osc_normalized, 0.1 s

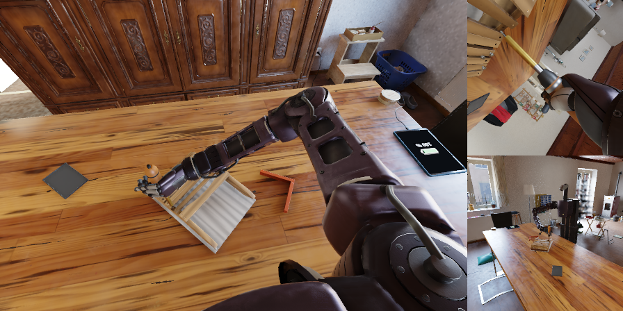R 474 71 198, 65 76 -9, -76 63 -18, 0, tips 16 59 94, 18 63 106, 4 35 102, -10 51 102, -21 76 91. Base. Head -24 53. Camera 119 -32 689, 55 -24 -80, -41 -91 0

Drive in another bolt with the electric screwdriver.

[0.000, 0.000, 0.000, 0.000, 0.000, 0.000, 1.00, 0.000, 0.000, 0.000, 0.000, 0.000, 0.000, 0.000, 0.000, 0.000, 0.000, 0.000, 0.000, 0.000, 0.000, 0.000, 0.000, 0.000, 0.000, 0.000, 0.000]
